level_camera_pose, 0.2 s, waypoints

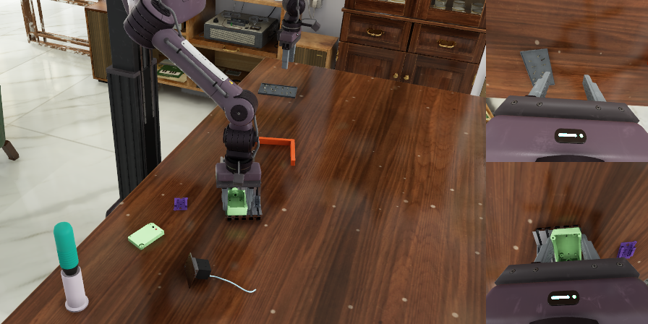R 20 829 1074, 0 100 2, -100 0 -9, 50. L 194 701 1766, 0 100 -1, -37 -1 -93, 64. Base. Camera 873, 2 54 84, 100 -4 0
R505707518500600502400500491050 L549675691500600499463499407064 B500500500

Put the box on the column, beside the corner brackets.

R505708519501600502400501491040 L549675691499600499464499407065
